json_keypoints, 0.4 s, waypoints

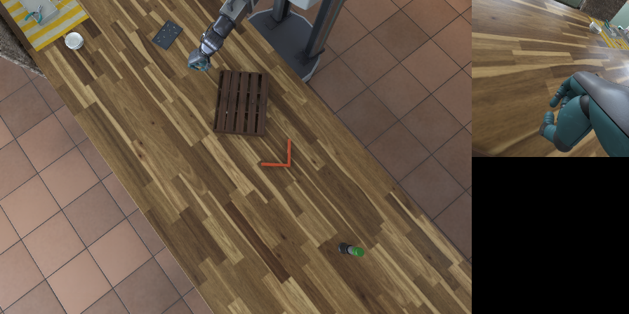R 640 105 77, -5 19 -98, 66 -73 -18, 0, tips 18 35 104, 19 60 104, 6 37 87, -9 32 78, -18 32 70. Base. Camera 926 781 1434, -11 -17 -98, -79 61 -2
{"arm": {"points": [646.5, 82.4, 195.1, 633.5, 112.5, 79.3, 646.7, 97.8, 75.7], "thumb": [17.7, 35.5, 104.2], "index": [18.7, 60.3, 104.2], "middle": [6.1, 36.5, 87.0], "ring": [-8.6, 31.5, 78.0], "little": [-18.3, 32.1, 69.9]}, "base": [0.0, 0.0, 0.000]}

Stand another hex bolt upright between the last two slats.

{"arm": {"points": [632.4, -74.8, 180.3, 625.2, -41.5, 64.8, 637.9, -57.5, 61.2], "thumb": [17.6, 35.3, 104.2], "index": [18.2, 59.9, 104.2], "middle": [5.8, 36.2, 86.9], "ring": [-8.7, 31.4, 77.1], "little": [-18.0, 32.2, 69.6]}}
